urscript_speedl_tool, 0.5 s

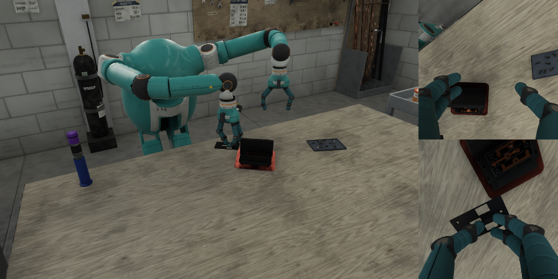R 60 537 978, 3 100 -4, 80 -4 -60, 9, tips 0 -14 146, 12 15 147, -12 10 145. L 283 482 1194, 0 100 0, 98 0 -20, 84, tips 0 51 145, 12 -50 147, -12 -50 147. Base. Camera 664, -1 47 88, 100 3 0

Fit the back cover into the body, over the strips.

speedl(in_tool([0.000, 0.000, 0.000, 0.00, 0.00, 0.00]), a=5) # right
rq_move(255) # right
set_thumb([0.000, 0.000, 0.000]) # right
set_index([0.000, 0.000, 0.000]) # right
set_middle([0.000, 0.000, 0.000]) # right
speedl(in_tool([0.000, 0.000, 0.000, 0.00, 0.00, 0.00]), a=5) # left
rq_move(85) # left
set_thumb([0.000, 0.000, 0.000]) # left
set_index([0.000, 0.000, 0.000]) # left
set_middle([0.000, 0.000, 0.000]) # left
set_base([0.000, 0.157, 0.007])
